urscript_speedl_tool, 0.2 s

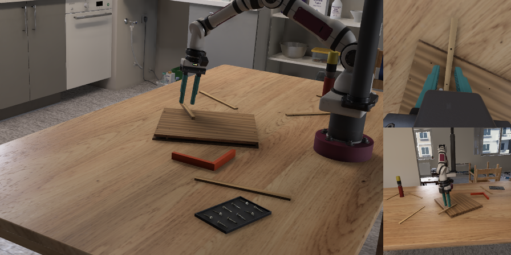R 17 509 1765, -11 99 -5, 96 12 24, 28. Camera 567, 2 32 95, 100 -6 0

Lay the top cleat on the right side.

speedl(in_tool([-0.011, 0.003, -0.012, -0.37, 0.06, 0.03]), a=5)
rq_move(167)
